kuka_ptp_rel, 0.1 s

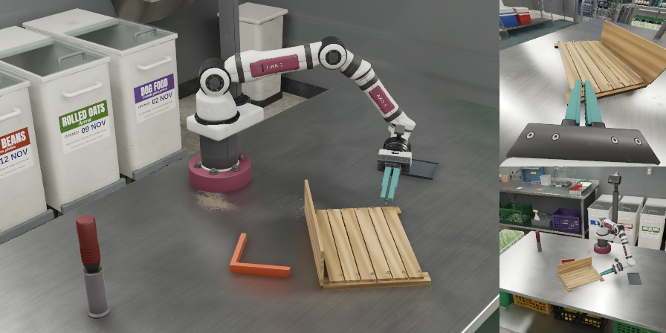R joints -43 74 70 -94 100 -65, 449 126 48, 39 -84 -37, -91 -42 0, 6. Camera 1293 -1259 952, -61 65 -45, 74 67 -3

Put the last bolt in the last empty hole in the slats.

GRIP(0.1)
